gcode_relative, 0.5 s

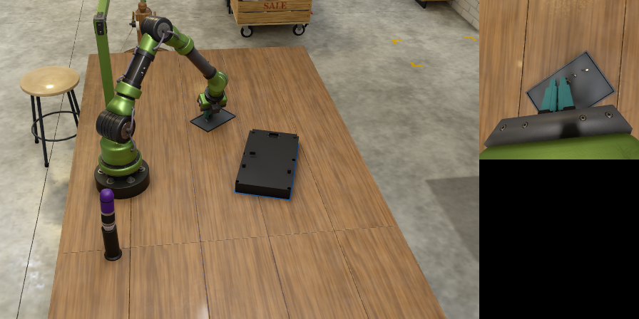R 305 338 780, -12 45 -88, 97 25 0, 6. Camera 143 -1389 1902, 13 78 -61, 99 -14 3

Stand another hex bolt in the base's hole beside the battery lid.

G91 G1 X2.4 Y-1.8 Z15.3 A0.0 B0.0 C-1.0 S0.1
